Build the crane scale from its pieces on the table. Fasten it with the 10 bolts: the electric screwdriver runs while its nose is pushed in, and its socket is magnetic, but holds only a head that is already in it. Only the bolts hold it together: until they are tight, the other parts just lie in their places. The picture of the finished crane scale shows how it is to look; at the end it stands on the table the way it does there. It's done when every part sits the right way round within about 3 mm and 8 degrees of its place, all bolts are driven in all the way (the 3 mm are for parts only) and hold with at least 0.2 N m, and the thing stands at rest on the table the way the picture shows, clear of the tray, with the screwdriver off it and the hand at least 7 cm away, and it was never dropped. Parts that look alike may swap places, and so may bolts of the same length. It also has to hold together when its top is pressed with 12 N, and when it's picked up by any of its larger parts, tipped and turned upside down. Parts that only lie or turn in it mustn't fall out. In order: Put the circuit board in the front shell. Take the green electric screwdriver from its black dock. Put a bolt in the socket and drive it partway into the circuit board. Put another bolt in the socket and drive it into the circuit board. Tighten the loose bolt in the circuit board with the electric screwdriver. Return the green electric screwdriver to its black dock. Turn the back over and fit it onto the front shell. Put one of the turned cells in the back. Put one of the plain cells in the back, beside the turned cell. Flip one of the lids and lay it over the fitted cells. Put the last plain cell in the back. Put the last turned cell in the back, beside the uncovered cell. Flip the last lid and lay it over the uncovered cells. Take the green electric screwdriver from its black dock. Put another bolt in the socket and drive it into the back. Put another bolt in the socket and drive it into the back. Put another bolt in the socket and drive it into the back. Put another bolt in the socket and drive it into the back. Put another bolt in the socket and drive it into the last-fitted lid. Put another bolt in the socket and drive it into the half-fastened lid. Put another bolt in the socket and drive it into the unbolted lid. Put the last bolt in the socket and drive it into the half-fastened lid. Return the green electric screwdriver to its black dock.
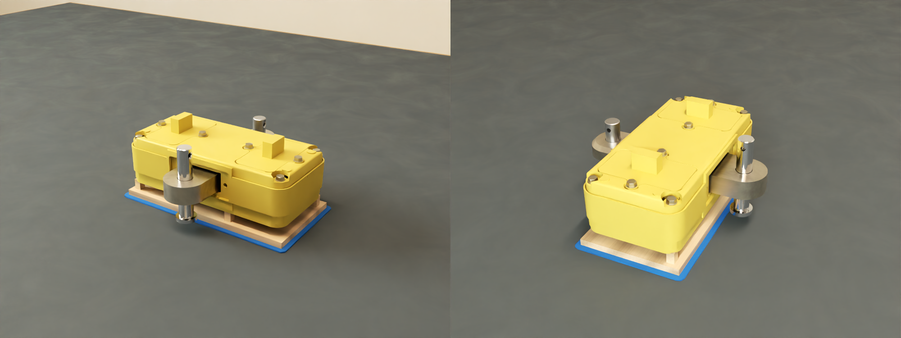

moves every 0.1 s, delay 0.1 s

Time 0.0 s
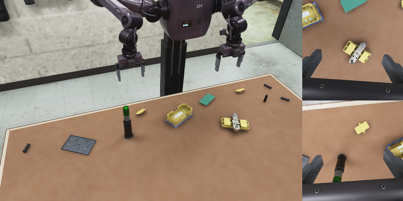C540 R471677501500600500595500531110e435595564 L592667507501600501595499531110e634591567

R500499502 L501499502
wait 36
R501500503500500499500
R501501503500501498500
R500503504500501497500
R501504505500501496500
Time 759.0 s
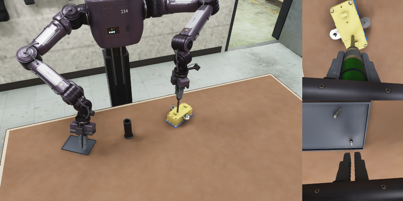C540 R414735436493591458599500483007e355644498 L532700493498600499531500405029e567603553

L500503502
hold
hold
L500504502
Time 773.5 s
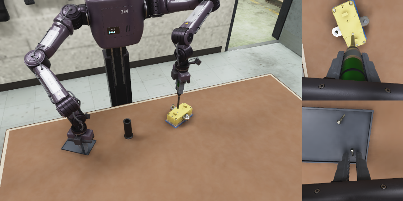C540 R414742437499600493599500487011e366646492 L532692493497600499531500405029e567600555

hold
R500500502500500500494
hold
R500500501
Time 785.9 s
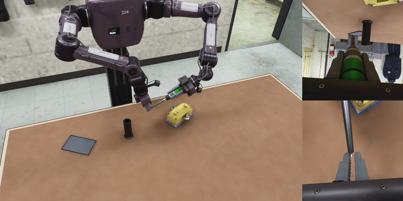C540 R493720488523597508531500405008e408623481 L520704497414543473531501405029e578625583

hold
hold
hold
hold
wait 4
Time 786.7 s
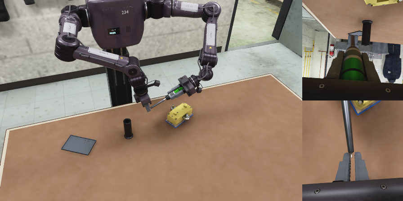C540 R493720488523597508531500405008e408623481 L520704497414543473531501405029e578625583

hold
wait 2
L503496502
L509493503
L513489504501500495500
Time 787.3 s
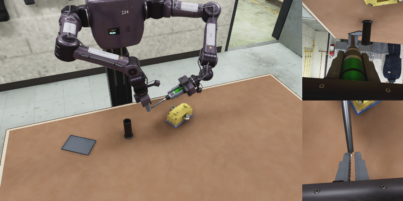C540 R493720488523597508531500405008e408623481 L521703497414543473530501405029e578625584

L514486505503500489500
R489500499503509500500 L513484504506500481500
R476500498507520501500 L512484502509500474500
R466500495510529502500 L511484501510500470500
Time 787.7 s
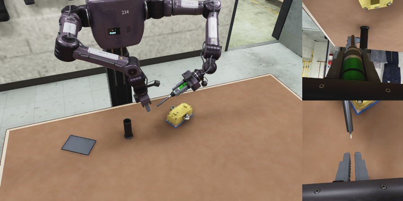C540 R492720488523597508526502403008e406623481 L527698499422558475531500405029e578620587

R462500493511534503500e463507500 L511486501510501469500e497476478
R460501493512536503500 L513490502510501469500
R461502493512536503500 L515492504510500470500
R461503491512536504500 L514494504509500470500
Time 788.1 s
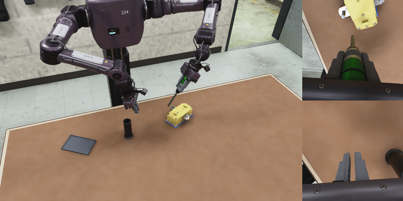C540 R476720485525596512477518404008e389627481 L533693499457589487530500405029e577610580

R461504490513536504500 L514496503509500471500
R462505489513535505500 L509501501507500480500
R462505486513535505500e474502510 L503507500503500490500
R463505484513536506500 L501507501
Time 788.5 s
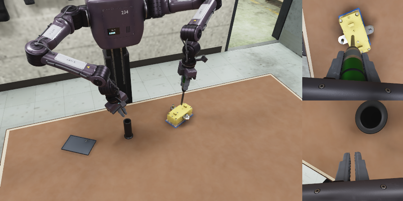C540 R459722480526595517430531436008e372630485 L539692500494600499531501405029e572602566

R464506483513535507500 L501503502
R464507482513535507500
R465507479513535507500
R464508479513535507500
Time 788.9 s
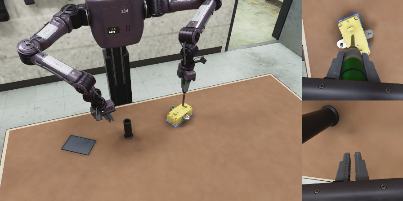C540 R443725472528594521405530488008e362632489 L540695500497600499531500405029e572602564

R464507480513535506500
R464507480513535506500
R465507480513534507500
R467507482513532507500
